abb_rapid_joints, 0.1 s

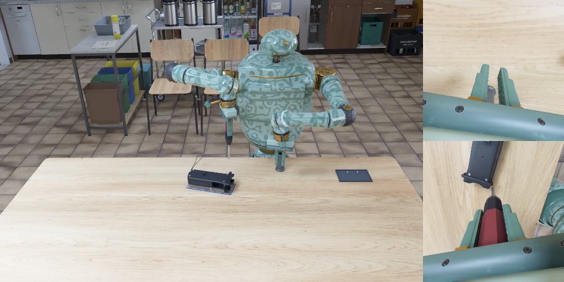R joints 139 52 -113 117 -100 105 -78, 442 -236 270, 0 0 -100, -97 -24 0, 30. L joints 91 10 -84 94 -140 117 28, 469 -12 121, 1 0 -100, -28 -96 0, 16. Torso joints 248. Base. Camera 1987 -245 1078, -87 -4 -48, -2 100 -4
T_ROB_R: MoveAbsJ [138.6,52.2,-113.5,116.6,-100.4,104.6,-77.8], vmax, fine, tool0;
T_ROB_R: g_MoveTo 29.6;
T_ROB_L: MoveAbsJ [91.0,9.9,-83.8,93.6,-140.3,116.8,27.5], vmax, fine, tool0;
T_ROB_L: g_MoveTo 15.7;
Set_torso [247.6];
Set_base [0.0,0.0,0.0];

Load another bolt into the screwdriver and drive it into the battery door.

T_ROB_R: MoveAbsJ [138.6,52.5,-113.5,116.5,-100.4,104.6,-78.2], vmax, fine, tool0;
T_ROB_R: g_MoveTo 0.0;
T_ROB_L: MoveAbsJ [91.0,9.6,-83.9,93.2,-140.3,116.9,27.4], vmax, fine, tool0;
Set_base [0.0,11.3,0.0];
